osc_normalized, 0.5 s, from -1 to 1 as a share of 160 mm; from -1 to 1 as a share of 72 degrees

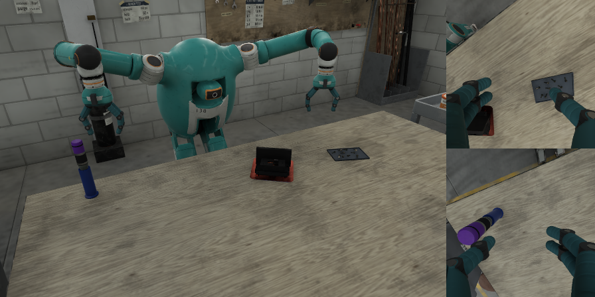R 408 -477 253, 1 0 -100, 30 95 0, 75, tips 0 -47 146, 12 45 147, -12 45 146. L 441 400 182, 0 0 -100, 58 81 0, 84, tips 0 51 145, 12 -50 147, -12 -50 147. Base. Camera 1417 -486 664, -81 35 -47, 41 91 -3

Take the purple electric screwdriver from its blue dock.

[-0.132, -0.518, 0.062, 0.000, 0.000, 0.032, -0.19, 0.000, 0.000, 0.000, 0.000, 0.000, 0.000, 0.000, 0.000, 0.000, 0.000, 0.000, 0.000, 0.000, 0.000, 0.000, -0.34, 0.000, 0.000, 0.000, 0.000, 0.000, 0.000, 0.000, 0.000, 0.000, 0.000, 0.000, 0.000]
